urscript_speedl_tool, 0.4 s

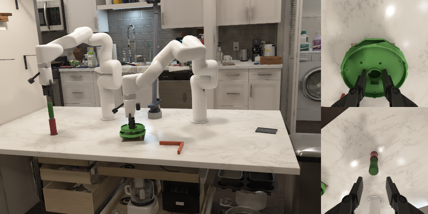R -705 332 1878, 0 100 -1, -71 0 70, 50. L -192 517 1741, 1 100 1, 2 -1 100, 34. Camera 603, -1 24 97, 100 5 0

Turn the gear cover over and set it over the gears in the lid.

speedl(in_tool([0.000, 0.000, 0.000, 0.00, 0.00, 0.00]), a=5) # right
rq_move(111) # right
speedl(in_tool([0.003, 0.001, 0.009, 0.00, 0.00, 0.00]), a=5) # left
rq_move(180) # left
